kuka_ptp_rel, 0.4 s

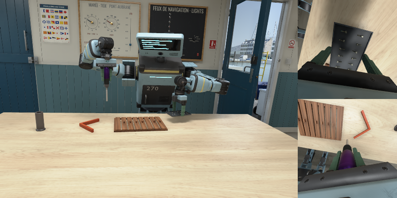R joints 156 66 -95 103 110 -111 16, 454 -378 1035, 0 0 -100, 42 -91 0, 34. L joints 114 30 -81 118 84 -98 14, 428 89 821, 0 0 -100, 95 30 0, 96. Torso joints 305. Base. Camera 1620 -242 1194, -97 11 -23, 10 99 4

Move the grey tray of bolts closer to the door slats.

R: GRIP(0.0)
L: PTP_REL {A1 -2.56, A2 0.17, A3 -1.78, A4 -0.38, A5 -3.42, A6 1.80, A7 -0.64}
L: GRIP(85.8)
